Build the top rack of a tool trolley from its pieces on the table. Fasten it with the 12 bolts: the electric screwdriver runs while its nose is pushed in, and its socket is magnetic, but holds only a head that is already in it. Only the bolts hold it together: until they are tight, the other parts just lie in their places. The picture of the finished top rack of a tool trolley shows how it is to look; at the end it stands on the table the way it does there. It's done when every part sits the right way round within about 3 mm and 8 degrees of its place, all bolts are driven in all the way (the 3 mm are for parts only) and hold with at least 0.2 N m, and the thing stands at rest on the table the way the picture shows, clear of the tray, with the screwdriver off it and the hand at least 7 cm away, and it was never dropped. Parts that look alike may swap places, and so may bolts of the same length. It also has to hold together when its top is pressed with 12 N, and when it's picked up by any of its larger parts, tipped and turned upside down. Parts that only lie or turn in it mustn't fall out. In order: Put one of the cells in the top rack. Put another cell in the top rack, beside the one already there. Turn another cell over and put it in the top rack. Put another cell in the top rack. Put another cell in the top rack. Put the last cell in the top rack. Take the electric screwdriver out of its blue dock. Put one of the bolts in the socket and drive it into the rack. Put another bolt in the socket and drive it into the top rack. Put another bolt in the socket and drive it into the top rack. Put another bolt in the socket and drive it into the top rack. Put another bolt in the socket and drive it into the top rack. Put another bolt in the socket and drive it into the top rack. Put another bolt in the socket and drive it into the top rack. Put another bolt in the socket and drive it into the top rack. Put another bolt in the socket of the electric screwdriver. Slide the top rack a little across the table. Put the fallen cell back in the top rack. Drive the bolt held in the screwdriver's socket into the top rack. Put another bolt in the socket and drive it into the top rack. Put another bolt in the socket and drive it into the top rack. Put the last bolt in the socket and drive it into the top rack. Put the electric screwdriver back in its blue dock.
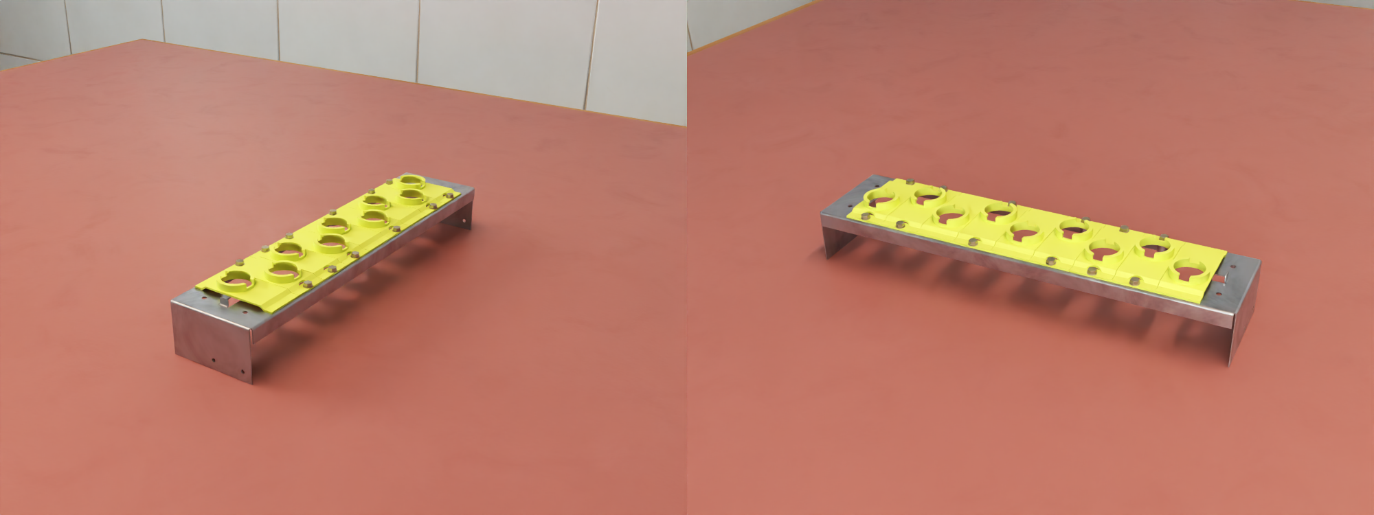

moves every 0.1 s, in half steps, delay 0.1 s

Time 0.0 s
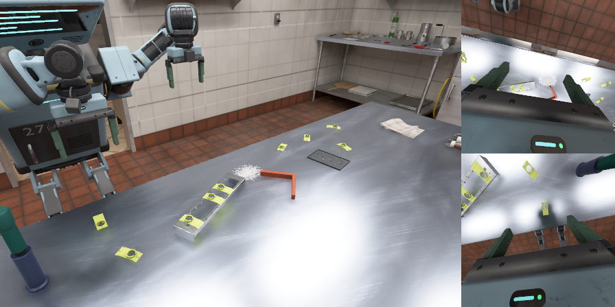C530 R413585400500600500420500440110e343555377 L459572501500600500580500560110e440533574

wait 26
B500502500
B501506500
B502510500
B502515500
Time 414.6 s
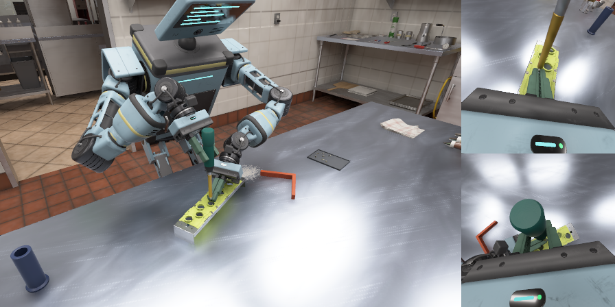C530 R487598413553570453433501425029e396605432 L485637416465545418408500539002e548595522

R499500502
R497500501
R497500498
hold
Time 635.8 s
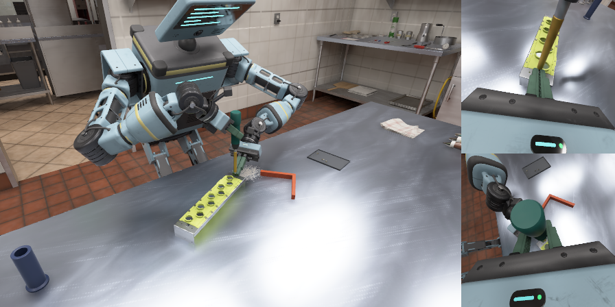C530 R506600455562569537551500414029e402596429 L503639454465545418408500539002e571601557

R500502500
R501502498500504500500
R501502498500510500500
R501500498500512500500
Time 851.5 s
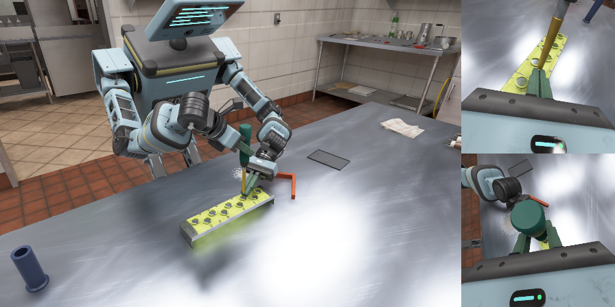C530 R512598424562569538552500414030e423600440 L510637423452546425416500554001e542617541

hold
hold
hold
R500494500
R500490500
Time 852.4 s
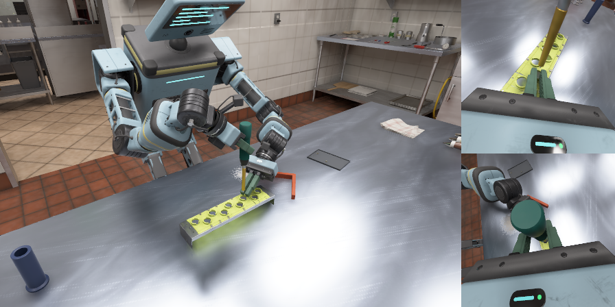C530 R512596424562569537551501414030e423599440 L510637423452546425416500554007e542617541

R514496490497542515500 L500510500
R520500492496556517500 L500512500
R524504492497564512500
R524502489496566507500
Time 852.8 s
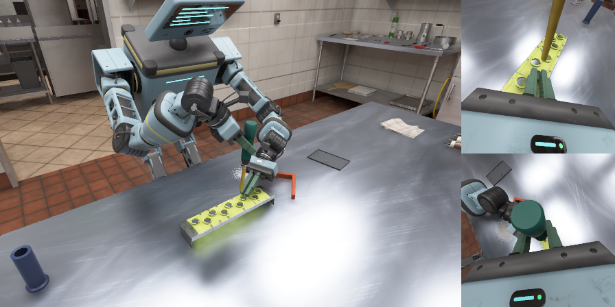C530 R515595422562577515521502402030e424598440 L510637423452545425416500554007e542617541

R522502488494564501500
R521500490495560497500
R520500492496558492500
R518500491493558488500
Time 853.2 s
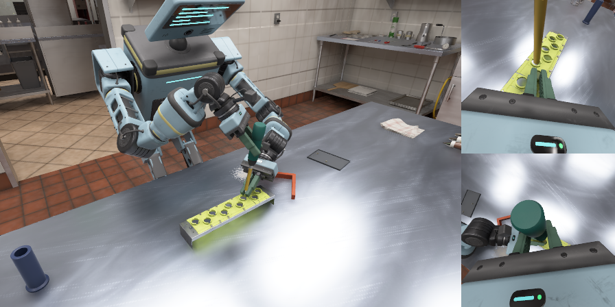C530 R520596420560578482473499404030e427600443 L510637423452545425416501554007e542617541

R517502492493552486500
R514508493494544484500
R509516497498528489500
R504524498499512494500
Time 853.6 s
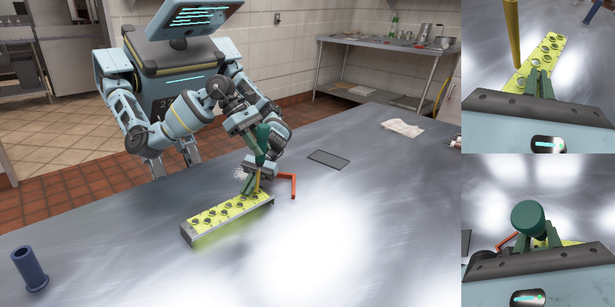C530 R524597418555570456438500422030e431604447 L510637423452545425416501554007e542617541

R502520497498504499500
R501514498
R502506501
hold
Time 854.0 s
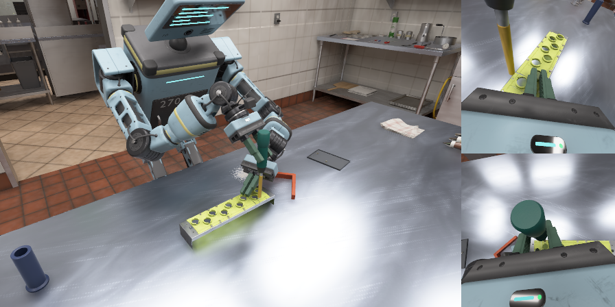C530 R524601417554569452433500426030e431607448 L510637423452545425416501554007e542617541

hold
hold
hold
hold
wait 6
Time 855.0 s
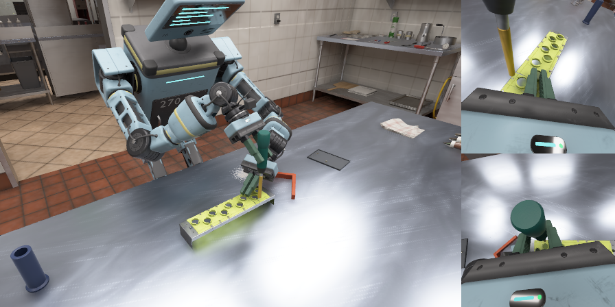C530 R524601418554569452433500426030e431607448 L510637423452545425416501554007e542617541

hold
hold
hold
hold
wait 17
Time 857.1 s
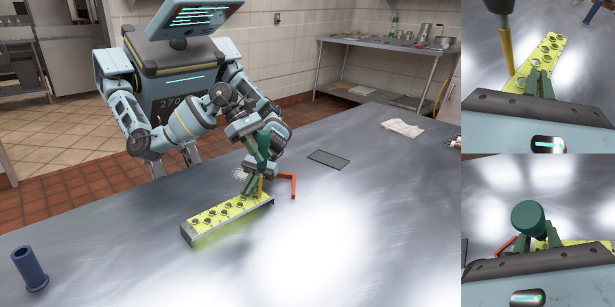C530 R524601418554569452433500426030e431607448 L510637423452545425416501554007e542617541

hold
hold
hold
hold
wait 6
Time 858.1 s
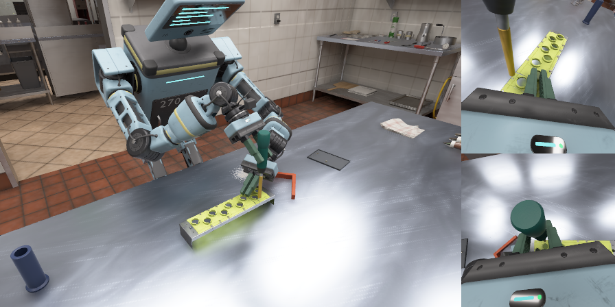C530 R524601418554569452433500426030e431607448 L510637423452545425416501554007e542617541

hold
hold
hold
hold
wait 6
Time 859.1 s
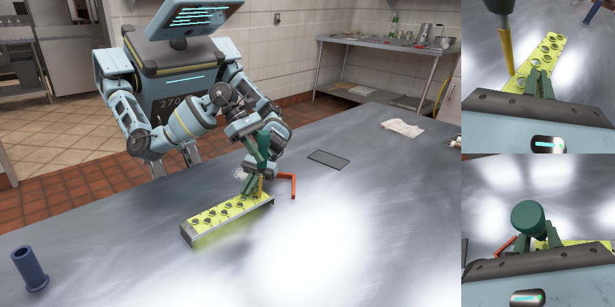C530 R524601418554569452433500426030e431607448 L510637423452545425416501554007e542617541

hold
hold
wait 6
R500502500
R498506499
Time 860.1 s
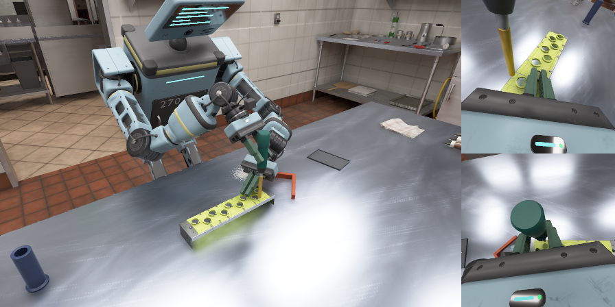C530 R524601418554569452433500426030e431607448 L510637423452545425416501554007e542617541

R499508497
R501506498
R500504500
hold
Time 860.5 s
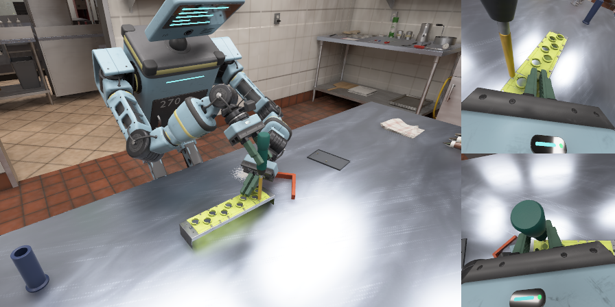C530 R524603417554569452433500426030e430608448 L510637423452545425416501554007e542617541

hold
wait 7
R501502498
hold
R500504500
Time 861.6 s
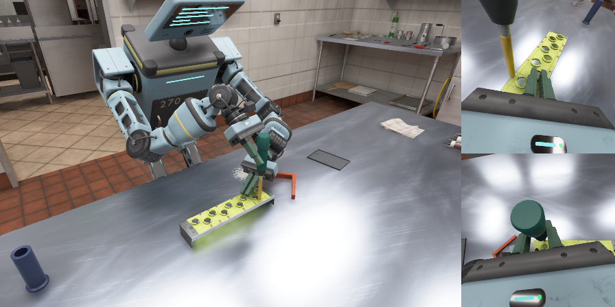C530 R524603417554569452433500426030e430608448 L510637423452545425416501554007e542617541

hold
R501502498
R501502498
R502502501
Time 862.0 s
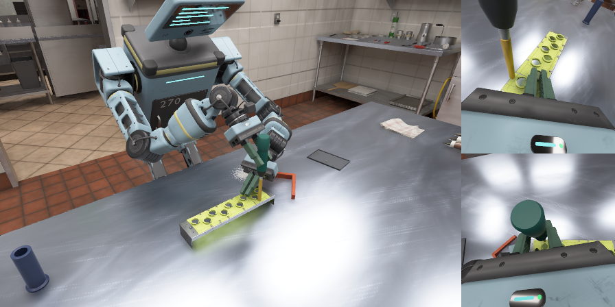C530 R524604417554569452433500426030e430608449 L510637423452545425416501554007e542617541

R501502503
R499504502
hold
R497504498
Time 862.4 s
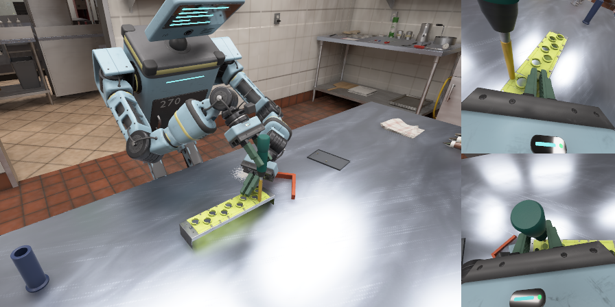C530 R524605418554569452433500426030e430609449 L510637423452545425416501554007e542617541

hold
R501502496
R502502497
hold
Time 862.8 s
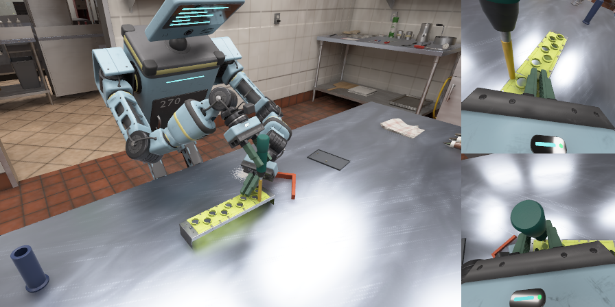C530 R524605417554569452433501426030e430609449 L510637423452545425416501554007e542617541

R500502500
hold
R499502497
hold
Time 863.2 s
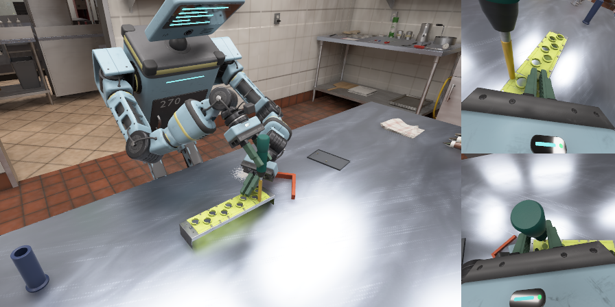C530 R524605417554569452433500425030e430609449 L510637423452545425416501554007e542617541

R498500496
hold
R498500496
R498502496
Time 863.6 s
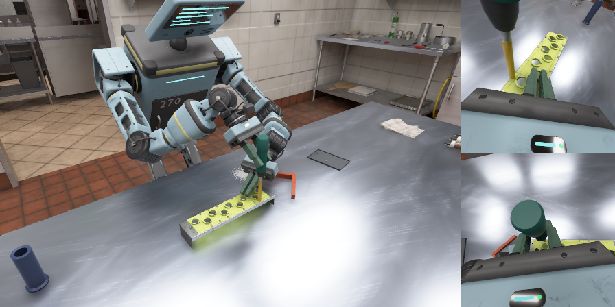C530 R524605417555569452433501425030e430609449 L510637423452545425416501554007e542617541

hold
R498500496
hold
R498502496
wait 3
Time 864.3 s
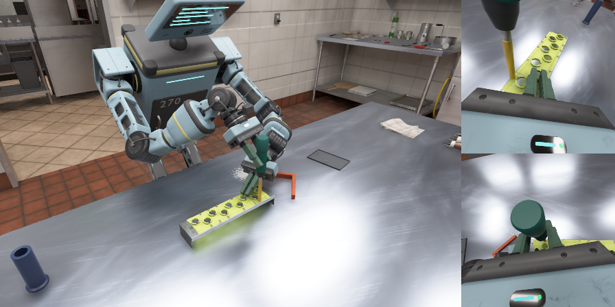C530 R524605417555569453433502425030e429609449 L510637423452545425416501554007e542617541

hold
hold
Re537540556
hold
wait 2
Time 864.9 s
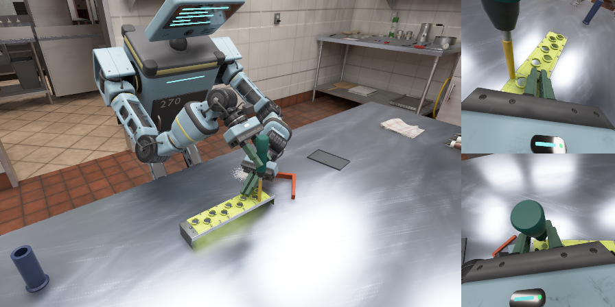C530 R524604417555569453434502425030e434614456 L510637423452545425416500554007e542617541

hold
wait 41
R499502497
R500502500
R502500501
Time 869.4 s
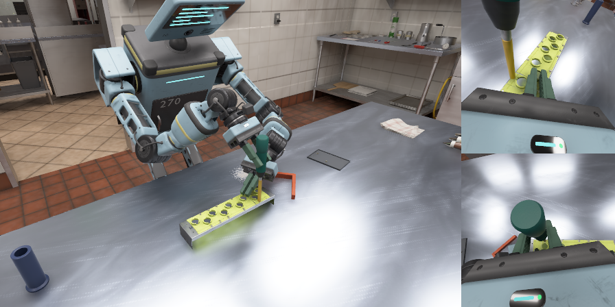C530 R524604417555569453433502425030e434614456 L510637423452545425416501554007e542617541

R503500502
hold
R503498499
R501496498
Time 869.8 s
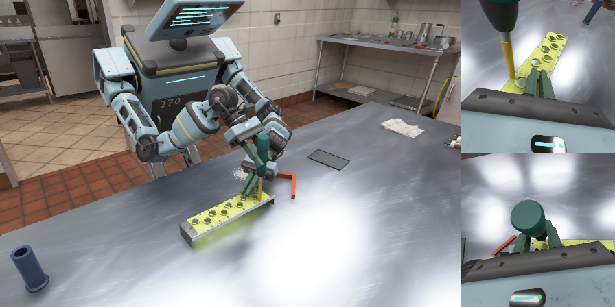C530 R524605417554569452433501426030e435614456 L510637423452545425416501554007e542617541

R500494500
R500490500
R500488500
R500486500
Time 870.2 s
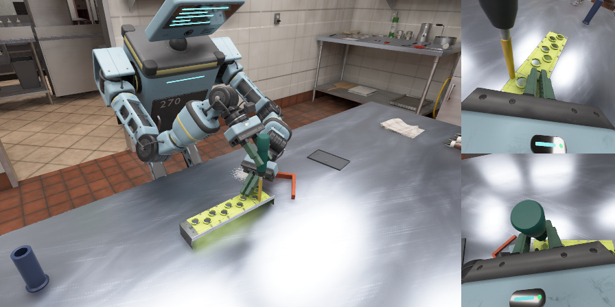C530 R524604417554569452433500426030e435613456 L510637423452545425416501554007e542617541

R502486501
R502488501
R500492500
R499494497
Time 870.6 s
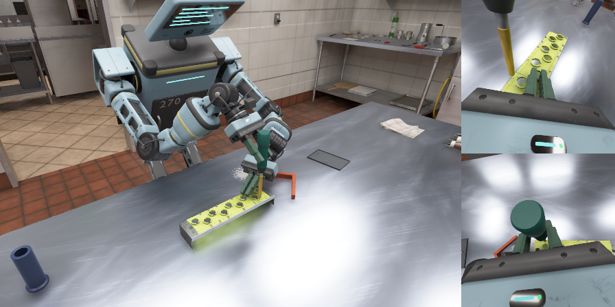C530 R524601418554569452433500426030e436612455 L510637423452545425416501554007e542617541

hold
hold
R500500500
hold
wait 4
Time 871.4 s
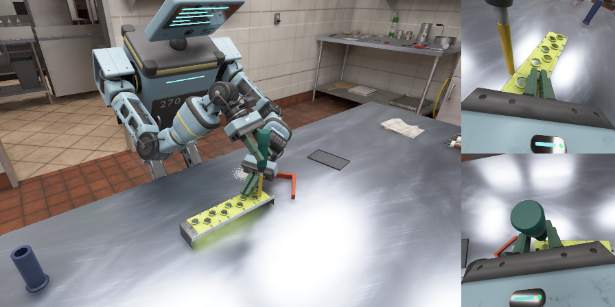C530 R524600417554569452433500426030e436611455 L510637423452545425416501554007e542617541

hold
hold
hold
hold
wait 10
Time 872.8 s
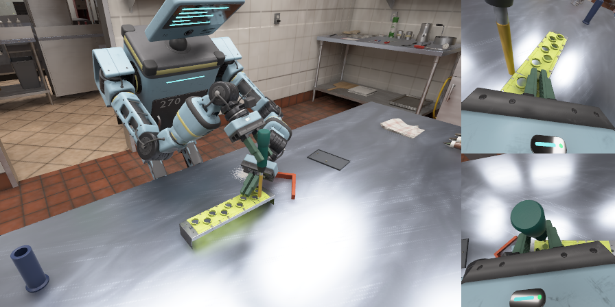C530 R524600417554569452433500426030e436611455 L510637423452545425416501554007e542617541

hold
hold
hold
hold
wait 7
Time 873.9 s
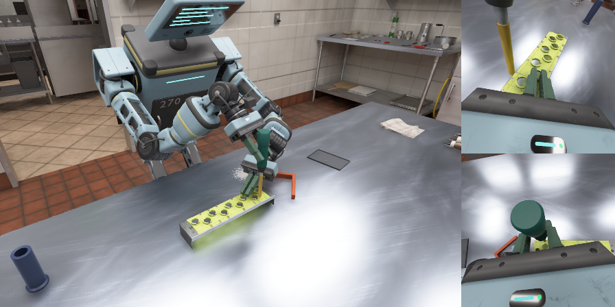C530 R524600417554569452433500426030e436611455 L510637423452545425416501554007e542617541

hold
hold
hold
hold
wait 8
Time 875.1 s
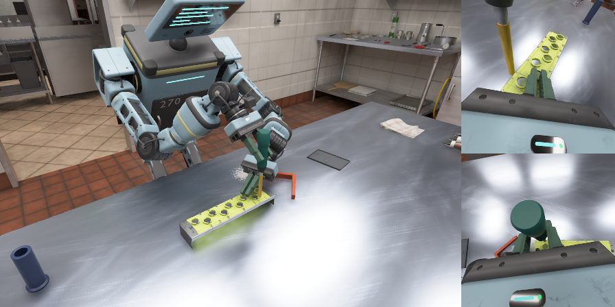C530 R524600417554569452433500426030e436611455 L510637423452545425416501554007e542617541

R500498500
R500492500
R500482500
R500468500 L501510503
R498460499 L502508504
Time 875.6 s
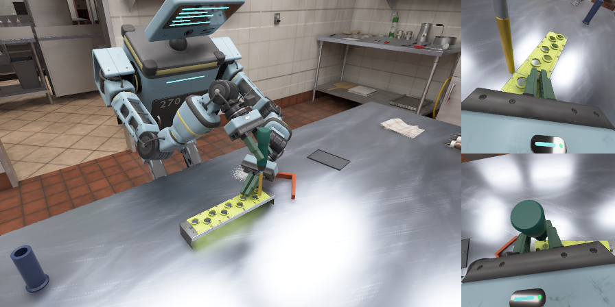C530 R524598417554569452433500426030e437610455 L510637423452545425416501554007e542617541

R488456499500496500500 L502504504
R472458498502490501500 L504494508
R448464494502484504500 L509480516
R428472493502478504500 L515466524501500498500
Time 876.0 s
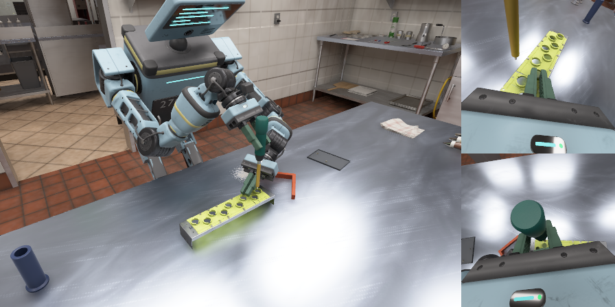C530 R521590417555570454436500423030e437606453 L511637424452546425416500554007e543617542

R416480492501474503500 L522458532
R411486493501472503500 L524458536500504493540
R411486493502472501500e422504458 L524466533501510481540e534468518
R408486494502470501500e399490447 L519478525501516469540
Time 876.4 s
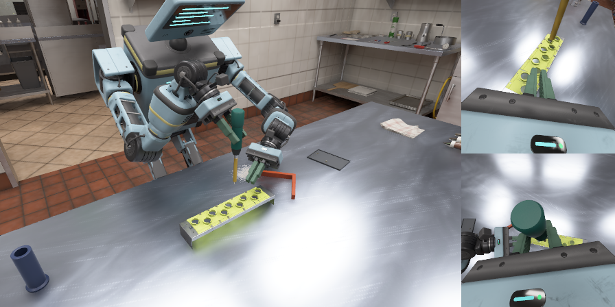C530 R504585416561571466451500413030e427608446 L515628430452547426417502555013e549614547

R402484492502468501500e382480446 L514488514502524458540
R400484491501468498500e372476453 L511498509503532452540
R405484492499470497500e370474464 L513500506503534449533
R410486495499472497500e391482480 L513502506504536450500
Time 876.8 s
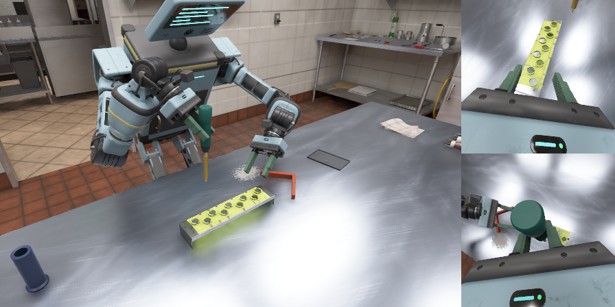C530 R483581414568571481473500404030e402605435 L519625434456562434432525569070e553605546

R417488495501474496500 L513502506506542451500
R431490495501478496500e428492500 L513502506507546450500
R453492495499486497500e442486500 L513502506509546451500
R473494497499492497500 L513500506511548455500
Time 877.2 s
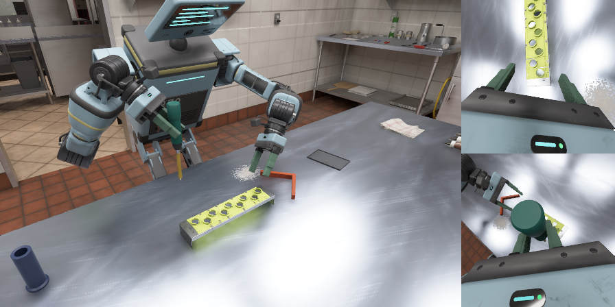C530 R465579414572569494492500400030e382602433 L521626435465579449470542586089e553595539

R491498499 L513500506512552457500
L514500507514554461500
L514498507516554465500
L513498506518556466500
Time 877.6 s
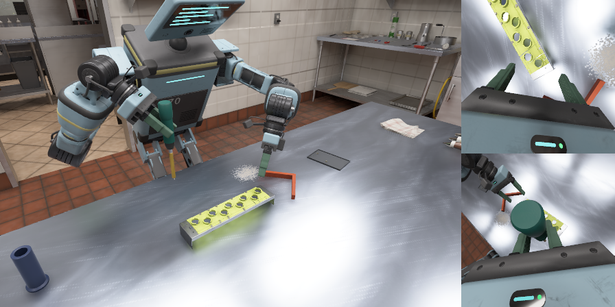C530 R462578413573568496495500400030e378601433 L524626437478592468518536591089e549586530

L514498507518558469500
L514498507519556472500
L513498506520550477500
L508498506518542483500
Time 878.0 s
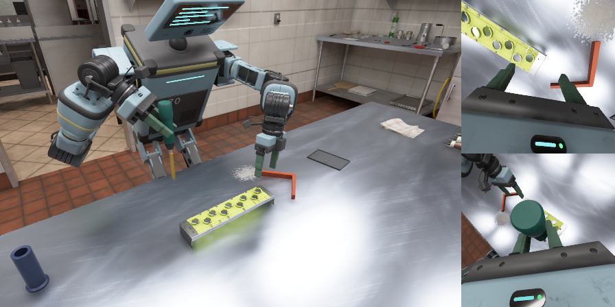C530 R462578413573568496495500400030e378601433 L528626438491599488562515577089e541578521

L505498503512530489500
L503498502507518493500
hold
hold
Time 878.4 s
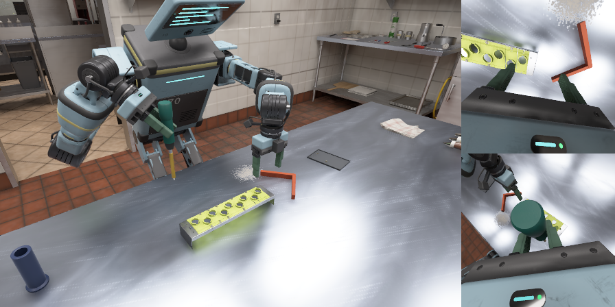C530 R462578413573568496495500400030e378601433 L529625439498600500579501561089e534575516

hold
hold
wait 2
B501497500
B503490500
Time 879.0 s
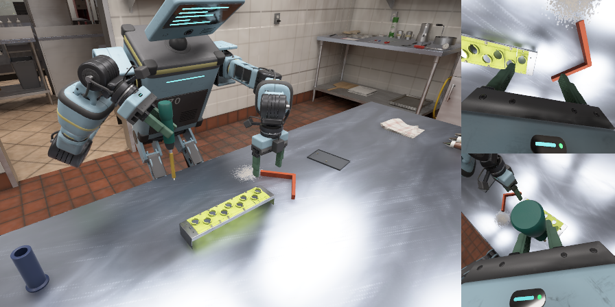C530 R462578413573568496495500400030e378601433 L529625439499600500580501561089e534575516

B505482500
B507476500
B509471500
B509469500
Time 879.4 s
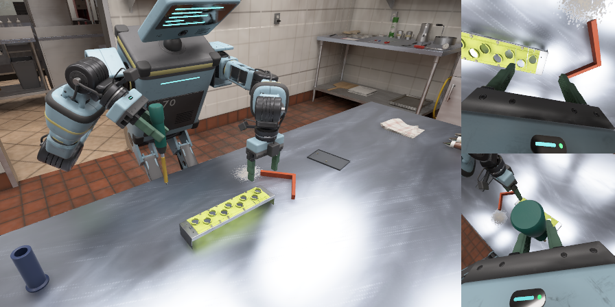C530 R457578406573568496495500400030e374601428 L524625432499600500580501561089e530575511

B509469500
B508472500
B507476500
B506482500
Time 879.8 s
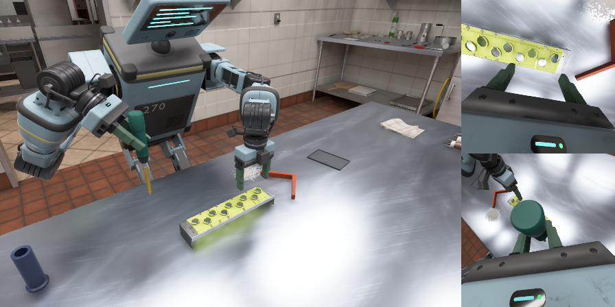C530 R448578395573568496495500400030e366601416 L515625421499600500580501561089e521575499

B503490500
L503500502
hold
hold
